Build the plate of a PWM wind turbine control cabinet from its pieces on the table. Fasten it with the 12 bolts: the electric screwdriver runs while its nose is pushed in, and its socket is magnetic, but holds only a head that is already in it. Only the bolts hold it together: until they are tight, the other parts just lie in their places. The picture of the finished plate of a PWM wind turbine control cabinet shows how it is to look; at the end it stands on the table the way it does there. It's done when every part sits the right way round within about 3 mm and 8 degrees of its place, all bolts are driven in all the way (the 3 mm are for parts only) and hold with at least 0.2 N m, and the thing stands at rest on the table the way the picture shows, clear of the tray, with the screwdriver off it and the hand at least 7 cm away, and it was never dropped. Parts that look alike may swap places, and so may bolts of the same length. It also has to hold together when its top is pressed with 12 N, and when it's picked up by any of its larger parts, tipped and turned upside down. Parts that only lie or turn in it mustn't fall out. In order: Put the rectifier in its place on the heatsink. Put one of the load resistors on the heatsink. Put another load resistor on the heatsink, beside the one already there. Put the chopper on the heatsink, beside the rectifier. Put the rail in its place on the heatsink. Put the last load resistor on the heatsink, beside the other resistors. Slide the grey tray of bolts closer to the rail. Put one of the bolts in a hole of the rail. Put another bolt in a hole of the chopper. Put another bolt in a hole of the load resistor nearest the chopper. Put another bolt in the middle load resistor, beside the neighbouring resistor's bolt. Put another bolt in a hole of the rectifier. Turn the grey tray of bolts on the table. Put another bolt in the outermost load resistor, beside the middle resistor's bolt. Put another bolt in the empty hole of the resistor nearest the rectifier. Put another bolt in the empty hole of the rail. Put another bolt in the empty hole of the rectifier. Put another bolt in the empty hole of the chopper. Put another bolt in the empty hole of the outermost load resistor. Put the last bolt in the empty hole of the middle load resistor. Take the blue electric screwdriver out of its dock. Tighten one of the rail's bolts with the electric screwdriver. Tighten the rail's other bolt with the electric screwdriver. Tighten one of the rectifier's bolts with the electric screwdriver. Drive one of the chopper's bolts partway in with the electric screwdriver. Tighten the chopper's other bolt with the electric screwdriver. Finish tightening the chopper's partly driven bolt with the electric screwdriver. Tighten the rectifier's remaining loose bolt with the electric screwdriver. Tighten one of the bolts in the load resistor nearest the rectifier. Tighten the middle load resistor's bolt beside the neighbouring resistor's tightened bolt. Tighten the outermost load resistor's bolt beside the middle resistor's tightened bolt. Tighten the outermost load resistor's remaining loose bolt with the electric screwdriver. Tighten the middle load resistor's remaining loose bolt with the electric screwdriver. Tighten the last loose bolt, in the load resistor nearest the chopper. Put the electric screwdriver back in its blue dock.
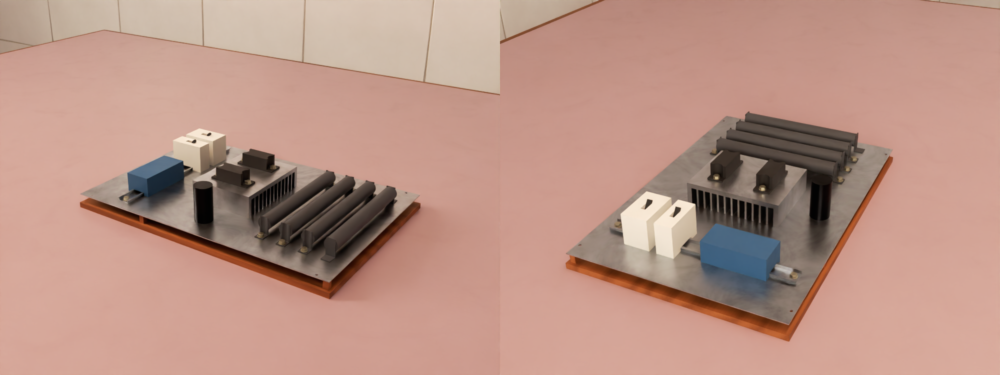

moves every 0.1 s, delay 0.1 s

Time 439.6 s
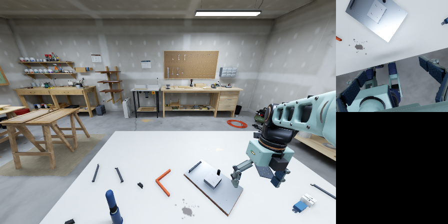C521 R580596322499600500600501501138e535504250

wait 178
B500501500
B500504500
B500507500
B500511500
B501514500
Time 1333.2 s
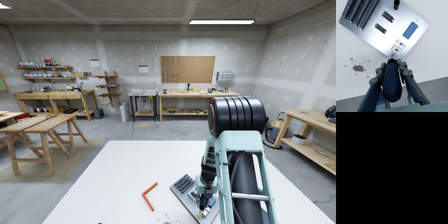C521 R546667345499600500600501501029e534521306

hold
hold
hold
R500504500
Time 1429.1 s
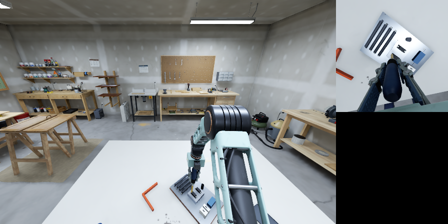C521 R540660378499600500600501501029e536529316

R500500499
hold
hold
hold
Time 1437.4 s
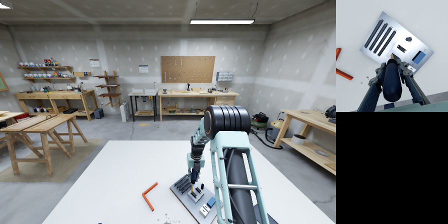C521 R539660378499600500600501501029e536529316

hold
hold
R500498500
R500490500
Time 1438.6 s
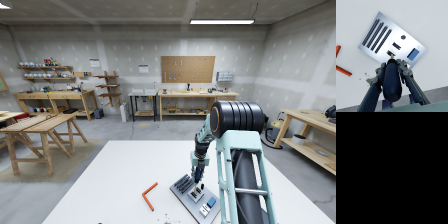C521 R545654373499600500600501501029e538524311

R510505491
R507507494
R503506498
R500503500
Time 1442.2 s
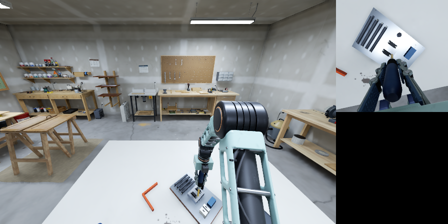C521 R548657371499600500600501501029e540524311

hold
hold
hold
hold
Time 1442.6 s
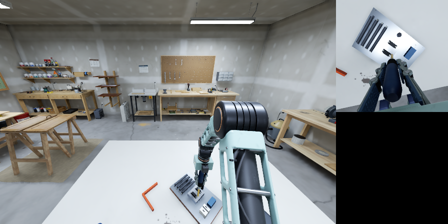C521 R548657371499600500600501501029e540524311

hold
hold
hold
hold
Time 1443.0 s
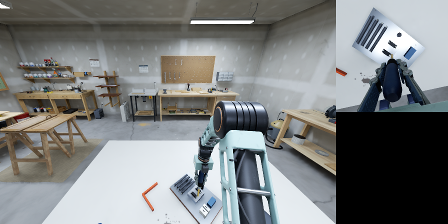C521 R548657371499600500600501501029e540524311

hold
hold
hold
hold
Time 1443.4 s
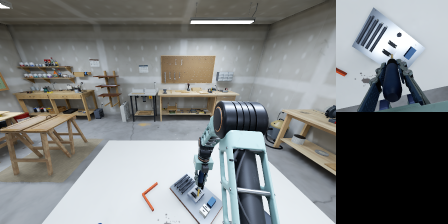C521 R548657371499600500600501501029e540524311

hold
hold
hold
hold
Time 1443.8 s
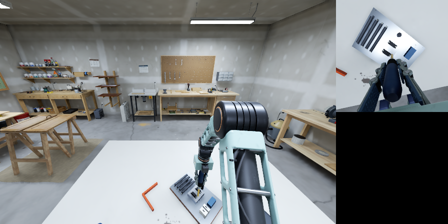C521 R548657371499600500600501501029e540524311

hold
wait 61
R499500499
R496502498
R493503498
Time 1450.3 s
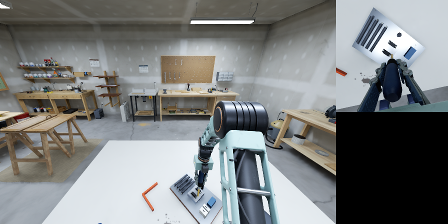C521 R548657370499600500600501501029e540524311

R493503499
R496501500
R498500501
hold
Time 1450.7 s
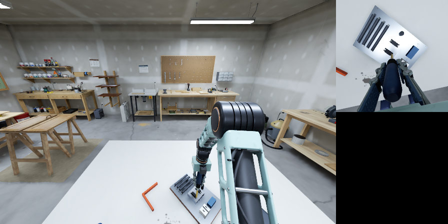C521 R546659370499600500600501501029e539525311

hold
hold
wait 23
R501499501
hold
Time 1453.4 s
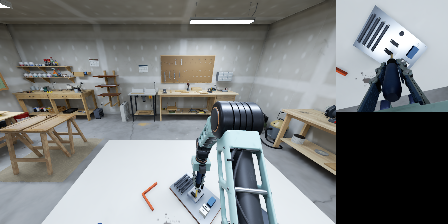C521 R546659370499600500600501501029e539525312

hold
hold
hold
hold
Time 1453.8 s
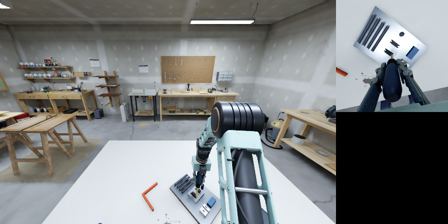C521 R546659370499600500600501501029e539525312

hold
hold
hold
R500502500
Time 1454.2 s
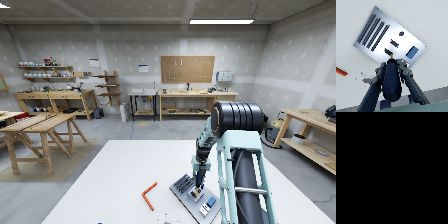C521 R546659370499600500600501501029e539525312

R500504500
R500505500
R500506499
hold
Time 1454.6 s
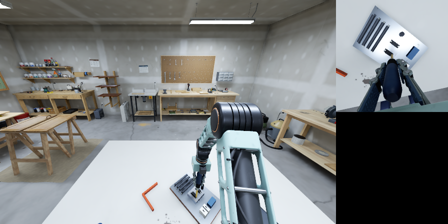C521 R546660371499600500600501501029e539526313

hold
hold
R500505500
hold
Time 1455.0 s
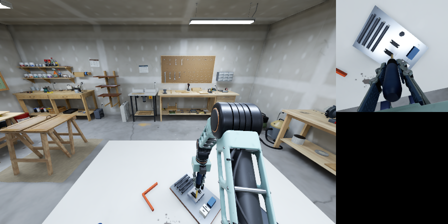C521 R546660370499600500600501501029e539526313

R500504500
hold
R500504499
R500505499
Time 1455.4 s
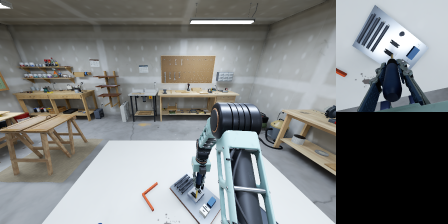C521 R546661371499600500600501501029e539526313

hold
hold
hold
R500505500
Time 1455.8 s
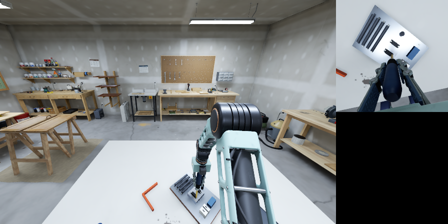C521 R546661371499600500600501501029e539526313

hold
hold
hold
hold
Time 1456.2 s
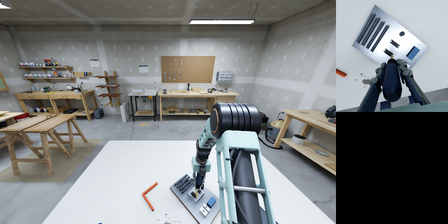C521 R546661371499600500600501501029e539526313

hold
R500505500
hold
hold
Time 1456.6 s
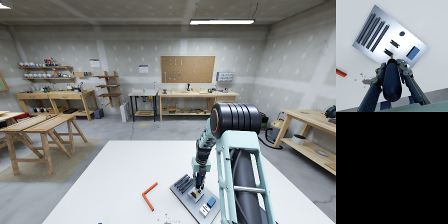C521 R546661371499600500600501501029e539526314

hold
R500505499
hold
hold
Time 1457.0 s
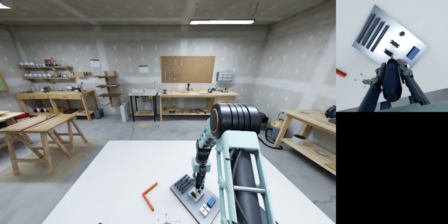C521 R546661371499600500600501501029e539527314

hold
hold
hold
hold
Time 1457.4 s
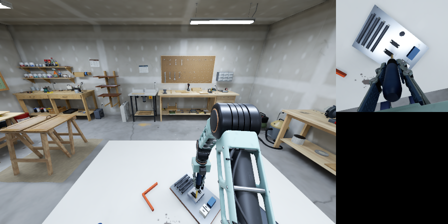C521 R546662371499600500600501501029e539526314

R500505500
hold
hold
hold
